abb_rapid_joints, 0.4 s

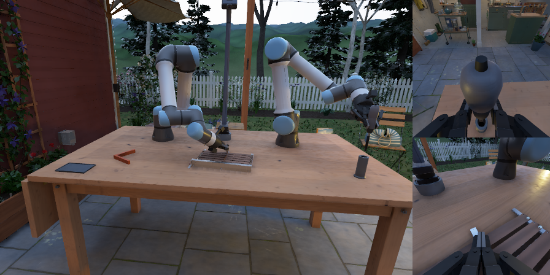R joints 22 27 114 102 43 41, 329 23 46, -68 52 -52, 61 80 1, 0. L joints -67 -11 137 152 40 -58, 506 652 254, 81 -4 -58, -5 -100 0, 29. Camera 1563 51 470, -95 -11 -28, -12 99 1
T_ROB_R: MoveAbsJ [22.0,27.5,113.8,101.6,43.0,40.8], vmax, fine, tool0;
T_ROB_R: g_MoveTo 0.0;
T_ROB_L: MoveAbsJ [-67.0,-11.3,137.4,152.1,39.7,-57.5], vmax, fine, tool0;
T_ROB_L: g_MoveTo 28.7;

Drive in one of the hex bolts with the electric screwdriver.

T_ROB_R: MoveAbsJ [22.1,27.7,113.9,102.1,43.2,41.4], vmax, fine, tool0;
T_ROB_R: g_MoveTo 0.3;
T_ROB_L: MoveAbsJ [-67.0,-11.4,137.4,152.0,39.6,-57.6], vmax, fine, tool0;
T_ROB_L: g_MoveTo 0.0;
